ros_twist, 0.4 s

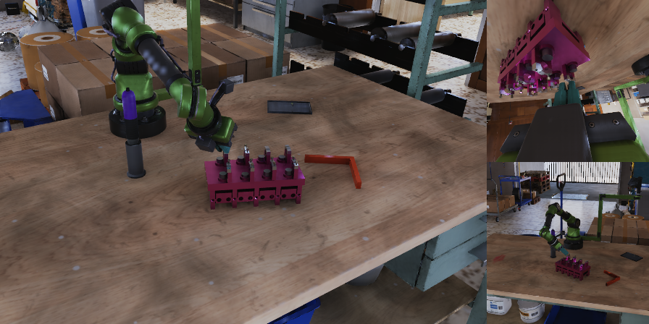R 451 32 131, -39 56 -73, -83 -56 1, 6. Camera 1270 -463 631, -72 49 -49, 55 84 2

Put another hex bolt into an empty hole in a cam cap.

twist: {linear: {x: 0.000, y: 0.000, z: -0.007}, angular: {x: 0.00, y: 0.00, z: 0.00}}
gripper: {position: 0.000}
